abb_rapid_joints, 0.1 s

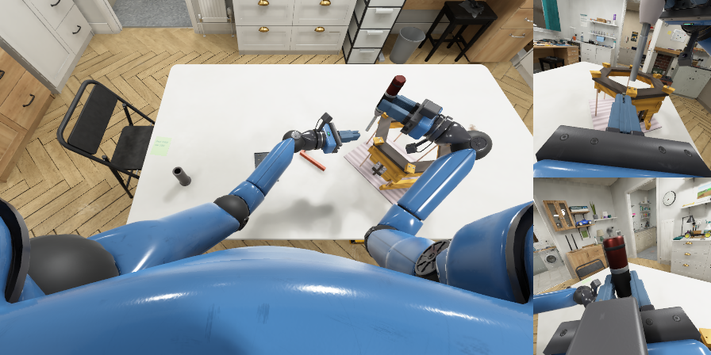R joints 42 16 106 91 -91 -58, 541 -334 383, 66 75 0, 75 -66 1, 29. L joints -35 29 60 84 -44 93, 550 -306 217, 18 -98 -10, -98 -19 0, 2. Torso joints 681. Base. Head 0 64. Camera 93 0 826, 44 0 -90, 0 -100 0
T_ROB_R: MoveAbsJ [42.3,16.2,105.6,90.9,-91.0,-58.4], vmax, fine, tool0;
T_ROB_R: g_MoveTo 29.4;
T_ROB_L: MoveAbsJ [-35.3,28.9,59.5,83.7,-43.8,93.5], vmax, fine, tool0;
T_ROB_L: g_MoveTo 1.8;
Set_torso [681.2];
Set_base [0.0,0.0,0.0];
Set_head [0.1,64.1];

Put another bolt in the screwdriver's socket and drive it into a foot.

T_ROB_R: MoveAbsJ [40.3,15.8,105.3,90.6,-90.4,-59.2], vmax, fine, tool0;
T_ROB_R: g_MoveTo 0.0;
T_ROB_L: MoveAbsJ [-35.4,28.8,59.6,83.6,-43.8,93.5], vmax, fine, tool0;
T_ROB_L: g_MoveTo 0.0;
Set_base [0.0,0.1,0.0];
Set_head [0.2,64.1];
